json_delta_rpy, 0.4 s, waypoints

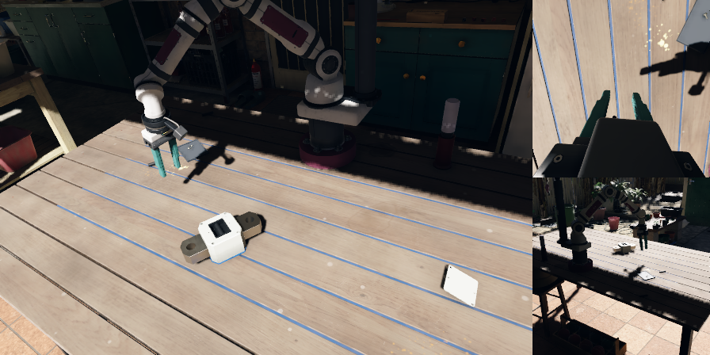R 354 -296 102, -4 -16 -99, -99 16 1, 37. Camera 872 454 650, -63 -51 -59, -54 83 -14

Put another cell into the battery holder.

{"arm": {"position": {"x": -20.5, "y": -46.5, "z": -7.4}, "rotation": {"roll": 1.2, "pitch": 0.0, "yaw": -25.8}, "grip": 0.49}}
